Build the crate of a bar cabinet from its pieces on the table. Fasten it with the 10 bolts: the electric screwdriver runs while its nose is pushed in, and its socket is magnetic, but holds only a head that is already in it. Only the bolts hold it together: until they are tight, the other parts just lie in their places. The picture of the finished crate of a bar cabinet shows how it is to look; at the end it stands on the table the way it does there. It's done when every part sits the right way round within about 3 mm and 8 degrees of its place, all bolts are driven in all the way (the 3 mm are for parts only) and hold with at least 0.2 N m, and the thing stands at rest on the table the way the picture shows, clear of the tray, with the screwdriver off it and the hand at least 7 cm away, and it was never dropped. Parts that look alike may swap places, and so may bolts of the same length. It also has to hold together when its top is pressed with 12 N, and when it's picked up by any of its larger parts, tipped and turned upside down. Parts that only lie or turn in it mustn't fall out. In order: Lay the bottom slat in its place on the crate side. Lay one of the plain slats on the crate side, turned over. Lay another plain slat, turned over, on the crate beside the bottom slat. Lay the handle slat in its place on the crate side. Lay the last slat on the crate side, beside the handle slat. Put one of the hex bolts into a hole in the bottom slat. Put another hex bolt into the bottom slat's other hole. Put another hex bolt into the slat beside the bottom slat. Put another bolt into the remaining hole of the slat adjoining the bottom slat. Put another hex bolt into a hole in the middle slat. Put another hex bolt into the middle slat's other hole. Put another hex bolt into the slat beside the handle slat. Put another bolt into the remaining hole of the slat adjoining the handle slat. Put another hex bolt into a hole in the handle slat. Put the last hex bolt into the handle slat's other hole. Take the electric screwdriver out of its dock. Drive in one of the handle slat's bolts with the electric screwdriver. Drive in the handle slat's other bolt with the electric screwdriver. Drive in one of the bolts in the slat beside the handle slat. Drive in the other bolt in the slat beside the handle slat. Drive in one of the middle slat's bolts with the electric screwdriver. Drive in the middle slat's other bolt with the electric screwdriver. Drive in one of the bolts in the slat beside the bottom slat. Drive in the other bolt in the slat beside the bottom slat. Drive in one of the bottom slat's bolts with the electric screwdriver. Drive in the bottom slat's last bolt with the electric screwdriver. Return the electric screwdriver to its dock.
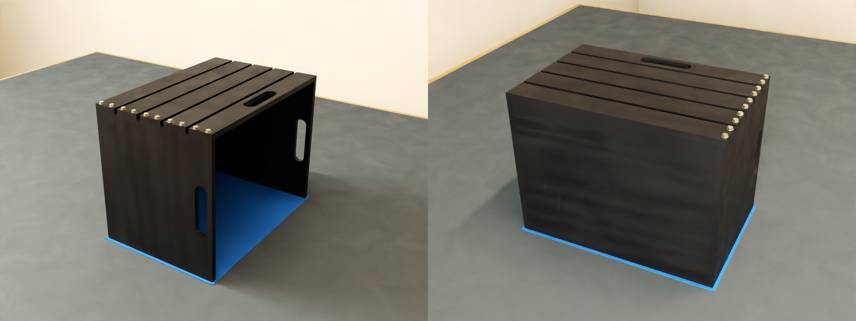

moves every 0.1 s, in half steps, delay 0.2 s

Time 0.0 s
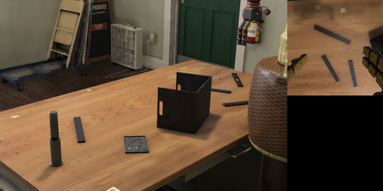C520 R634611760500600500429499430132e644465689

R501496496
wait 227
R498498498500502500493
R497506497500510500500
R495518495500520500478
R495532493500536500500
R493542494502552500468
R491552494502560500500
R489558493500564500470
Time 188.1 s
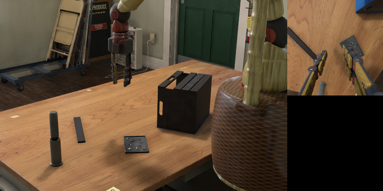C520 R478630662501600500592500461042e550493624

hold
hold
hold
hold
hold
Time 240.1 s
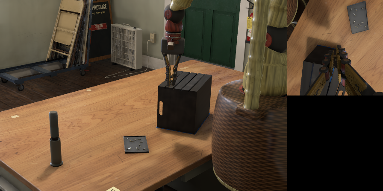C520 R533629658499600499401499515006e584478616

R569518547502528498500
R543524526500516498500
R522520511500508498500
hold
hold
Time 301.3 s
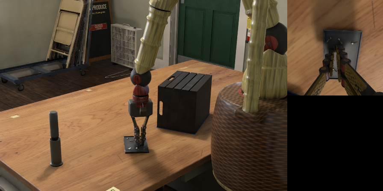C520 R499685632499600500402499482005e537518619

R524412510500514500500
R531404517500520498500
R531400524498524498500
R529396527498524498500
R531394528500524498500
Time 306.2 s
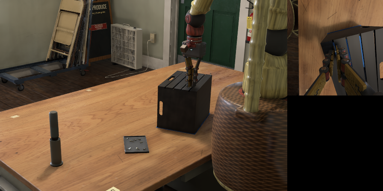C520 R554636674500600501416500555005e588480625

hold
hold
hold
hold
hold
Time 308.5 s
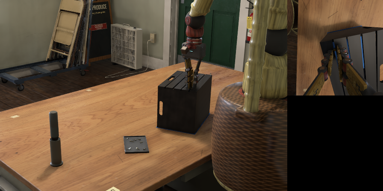C520 R554637675500600501415500553011e588481626

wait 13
R500498498
hold
R501500496
R502500498
hold
hold
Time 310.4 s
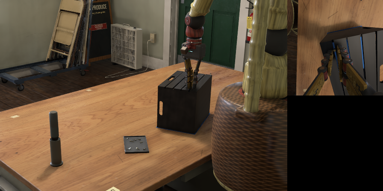C520 R554637675500600501415500553011e587481626

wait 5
R502496498
hold
R502496498
hold
R502498498
hold
hold
hold
hold
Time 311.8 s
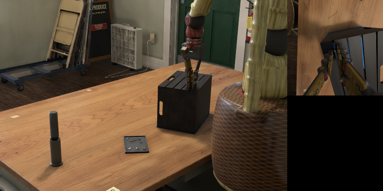C520 R554637674500600501415500553011e588481626

hold
R502498498500500500489
R500500498
R500502498
hold
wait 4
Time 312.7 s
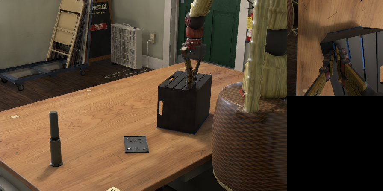C520 R554638674500600501415500553005e587481626

hold
hold
hold
hold
R503498497
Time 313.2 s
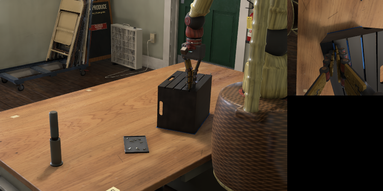C520 R554638674500600501415500553004e587481626

R503484497
R501470496
R498462498
R502466502498498500500
R509476523498490500500
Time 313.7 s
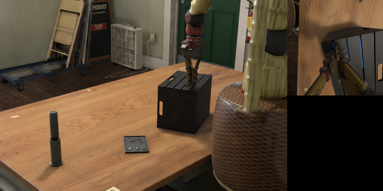C520 R554634674500600501415500553004e589480624

R520488548500480500500
R531494571500470500500
R540494585500462500500
R544492592502458500500
R546490593502456498500
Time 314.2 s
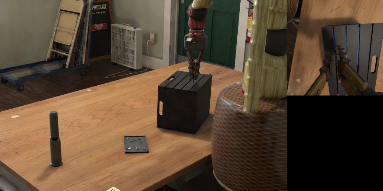C520 R558630685500600500407500537004e591479626

R544494592502454498500
R540502593502454498500
R539506591502454498500
R540508585502458498500
R533508569502470498500
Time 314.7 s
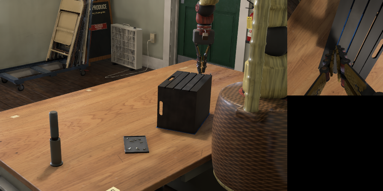C520 R569630710500600499400500497004e593484641

R526508555502484498500
R518506539
R512502527
R507498514
hold
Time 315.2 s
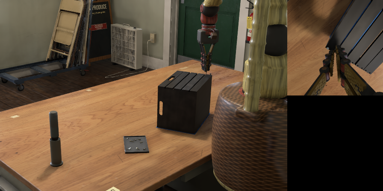C520 R577633726500600499402500478004e595490653

R500496498
hold
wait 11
R501500496
R501502496
R501502496
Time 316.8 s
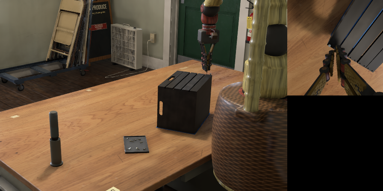C520 R577633728500600500402500478004e595491654

hold
hold
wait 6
R501498496
R501500496
R501500496
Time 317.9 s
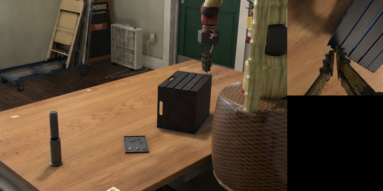C520 R577634728500600500402500478004e595491654

R500500498
R500500498
R498502498
R498502498
R498502498
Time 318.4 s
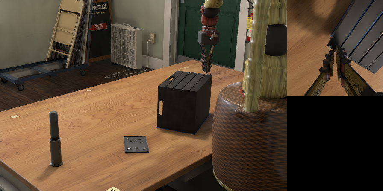C520 R578634728500600500402500478004e595492655

R501502496
R501504496
hold
R501502496
hold
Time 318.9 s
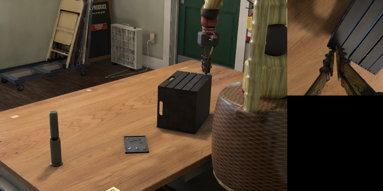C520 R577636728500600500402500478004e595492656

hold
hold
hold
hold
hold
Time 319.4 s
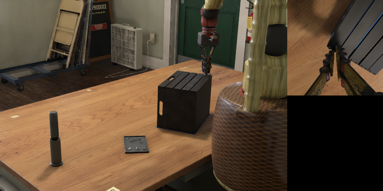C520 R577636728500600500402500478004e595492656

hold
R501498496
R501496496
hold
R500498498
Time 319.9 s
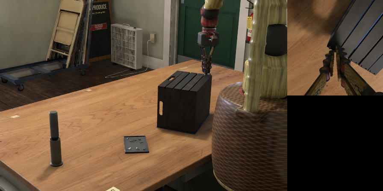C520 R577636728500600500402500478004e595492656

hold
R500500498
hold
hold
hold
